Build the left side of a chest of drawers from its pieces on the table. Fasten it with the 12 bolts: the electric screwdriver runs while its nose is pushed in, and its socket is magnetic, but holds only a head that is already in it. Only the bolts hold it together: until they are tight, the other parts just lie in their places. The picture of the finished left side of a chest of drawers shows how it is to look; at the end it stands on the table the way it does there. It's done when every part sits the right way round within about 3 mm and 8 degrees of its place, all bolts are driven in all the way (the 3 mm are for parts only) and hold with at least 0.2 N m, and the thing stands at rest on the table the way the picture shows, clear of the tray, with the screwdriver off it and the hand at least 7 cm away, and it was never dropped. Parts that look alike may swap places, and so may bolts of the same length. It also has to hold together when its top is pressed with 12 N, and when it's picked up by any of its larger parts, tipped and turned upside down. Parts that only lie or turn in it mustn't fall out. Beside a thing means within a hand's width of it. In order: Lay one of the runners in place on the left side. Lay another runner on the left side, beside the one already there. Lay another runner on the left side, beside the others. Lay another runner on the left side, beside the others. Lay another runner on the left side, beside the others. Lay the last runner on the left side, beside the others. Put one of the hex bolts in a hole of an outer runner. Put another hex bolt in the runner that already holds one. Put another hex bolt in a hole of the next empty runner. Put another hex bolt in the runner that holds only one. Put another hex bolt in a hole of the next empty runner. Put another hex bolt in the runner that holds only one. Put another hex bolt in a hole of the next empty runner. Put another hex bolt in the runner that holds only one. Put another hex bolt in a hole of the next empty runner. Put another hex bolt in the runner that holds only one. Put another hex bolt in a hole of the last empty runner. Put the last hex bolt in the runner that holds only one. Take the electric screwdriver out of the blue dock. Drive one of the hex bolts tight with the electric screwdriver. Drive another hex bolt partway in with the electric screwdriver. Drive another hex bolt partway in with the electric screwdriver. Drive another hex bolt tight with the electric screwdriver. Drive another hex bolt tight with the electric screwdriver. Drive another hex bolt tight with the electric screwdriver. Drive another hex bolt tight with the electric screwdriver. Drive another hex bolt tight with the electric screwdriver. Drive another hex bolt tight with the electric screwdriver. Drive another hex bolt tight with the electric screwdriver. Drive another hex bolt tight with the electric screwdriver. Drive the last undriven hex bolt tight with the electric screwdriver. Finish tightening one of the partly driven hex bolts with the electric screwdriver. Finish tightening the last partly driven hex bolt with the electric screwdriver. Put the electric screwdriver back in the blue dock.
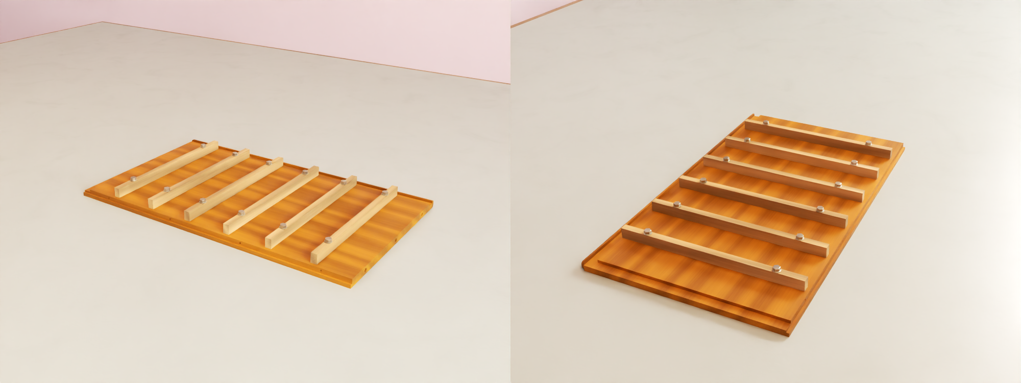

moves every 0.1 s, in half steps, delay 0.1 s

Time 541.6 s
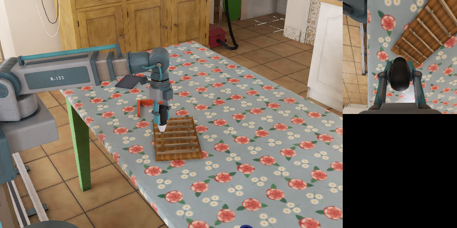C530 R485687569501600500570500572036e461632568

hold
hold
hold
R500506500
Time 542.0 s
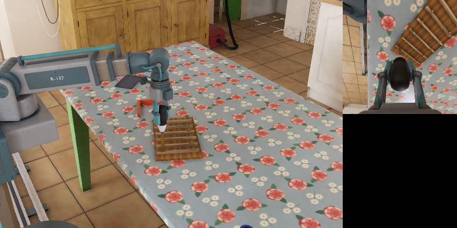C530 R485687569501600500570500572036e461632568

hold
hold
R500506500
hold
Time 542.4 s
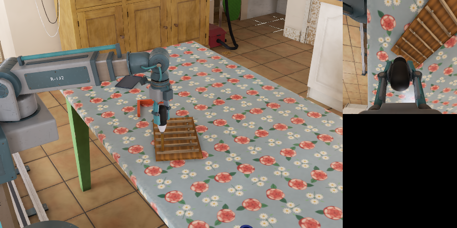C530 R485687569501600500570500572036e461632568

hold
R500506500
hold
R502506501
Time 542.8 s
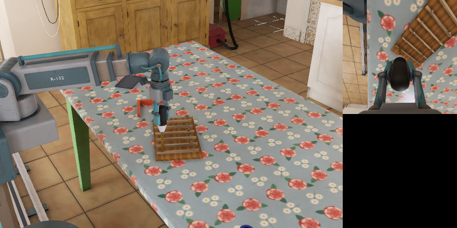C530 R485687569501600500570500572036e461633568

hold
hold
hold
hold
